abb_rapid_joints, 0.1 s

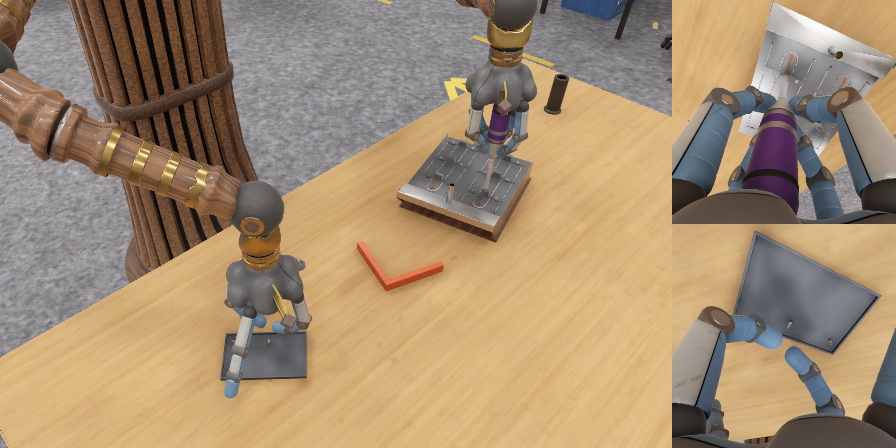R joints 45 83 -116 85 84 -63 -164, 719 -304 793, -1 0 -100, -89 -45 1, 12, tips 0 -16 163, 146 0 157, 0 16 163, -146 0 158. L joints 41 65 -74 88 60 -101 121, 770 251 953, 6 2 -100, -15 -99 -3, 17, tips 0 20 177, 24 -1 178, 0 -16 176, -14 -7 176. Torso joints 364. Base. Camera 1260 -659 1630, -53 51 -68, 69 72 0
T_ROB_R: MoveAbsJ [45.0,82.9,-116.1,85.1,84.5,-63.4,-163.7], vmax, fine, tool0;
T_ROB_R: g_MoveTo 12.2;
T_ROB_R: Set_thumb [0.0,-16.0,162.8];
T_ROB_R: Set_index [145.8,0.1,157.5];
T_ROB_R: Set_middle [-0.4,15.8,162.8];
T_ROB_R: Set_ring [-145.6,-0.2,157.6];
T_ROB_L: MoveAbsJ [41.2,64.5,-74.0,88.5,60.1,-101.4,121.1], vmax, fine, tool0;
T_ROB_L: g_MoveTo 16.9;
T_ROB_L: Set_thumb [0.0,20.2,177.2];
T_ROB_L: Set_index [24.0,-1.4,178.2];
T_ROB_L: Set_middle [-0.1,-16.3,176.0];
T_ROB_L: Set_ring [-13.8,-7.2,176.1];
Set_torso [364.1];
Set_base [0.0,0.0,0.0];

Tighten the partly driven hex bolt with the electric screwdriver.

T_ROB_R: MoveAbsJ [44.9,82.8,-116.1,85.0,84.5,-63.3,-163.7], vmax, fine, tool0;
T_ROB_R: g_MoveTo 12.7;
T_ROB_R: Set_thumb [0.0,-16.5,162.9];
T_ROB_R: Set_index [146.1,0.1,157.2];
T_ROB_R: Set_middle [-0.4,16.8,162.9];
T_ROB_R: Set_ring [-145.3,-0.2,158.2];
T_ROB_L: MoveAbsJ [42.5,63.4,-74.3,91.7,59.9,-102.8,122.6], vmax, fine, tool0;
T_ROB_L: g_MoveTo 2.0;
T_ROB_L: Set_thumb [3.0,4.2,167.2];
T_ROB_L: Set_index [-11.1,5.6,155.2];
T_ROB_L: Set_middle [9.8,5.7,159.9];
T_ROB_L: Set_ring [-0.8,-5.3,168.1];
